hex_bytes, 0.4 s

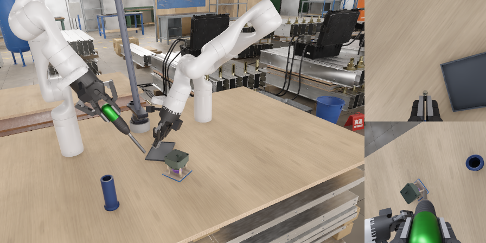R -232 315 751, 49 87 9, -85 50 -17, 32. L -111 502 887, -43 90 -9, 39 28 88, 2. Camera 605, -1 43 90, 100 3 0

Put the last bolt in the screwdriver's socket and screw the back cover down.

800800800800800800FEC6BE5597DA948AAE2D4FFF
